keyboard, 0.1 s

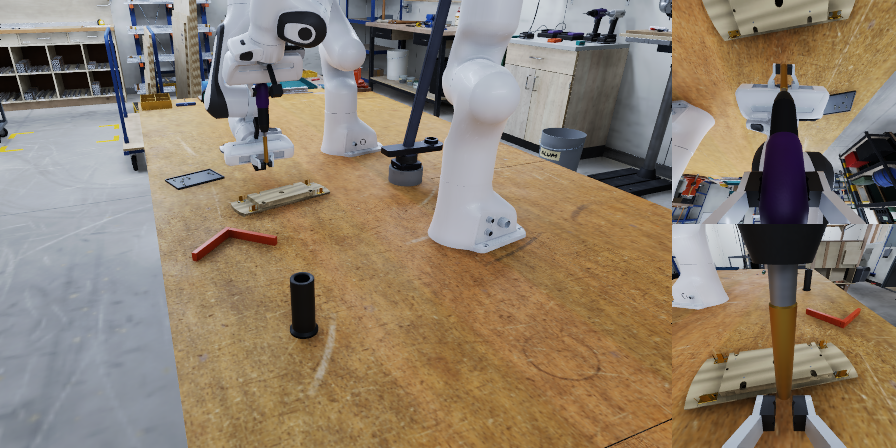R -199 432 1281, 40 26 -88, -91 0 -41, 14. L -193 231 1269, -20 89 40, -89 0 -45, 34. Camera 509, 0 44 90, 100 0 0

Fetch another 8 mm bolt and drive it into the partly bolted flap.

L> x34
